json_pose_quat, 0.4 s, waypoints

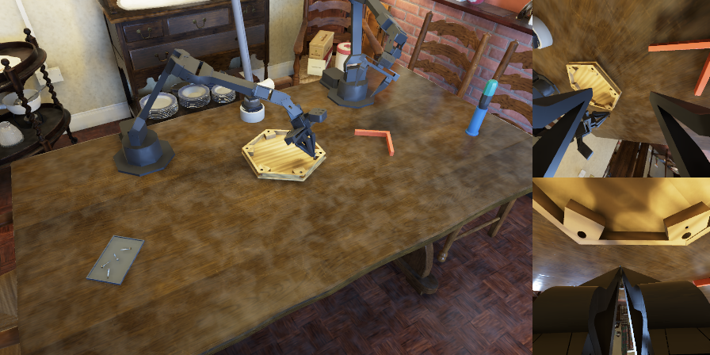R 418 18 841, 50 27 -82, -50 86 -2, 2. L 309 302 953, -2 -53 -85, 70 59 -39, 66. Camera 1238 -594 1619, -66 35 -66, 47 88 0
{"right": {"position": [0.418, 0.018, 0.841], "rotation": [0.291, -0.251, 0.921, 0.068], "gripper": 0.002}, "left": {"position": [0.309, 0.302, 0.953], "rotation": [0.094, 0.369, 0.888, -0.259], "gripper": 0.066}}

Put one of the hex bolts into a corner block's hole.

{"right": {"position": [0.365, 0.067, 0.841], "rotation": [0.321, -0.310, 0.887, 0.117], "gripper": 0.000}, "left": {"rotation": [0.093, 0.369, 0.888, -0.259]}}
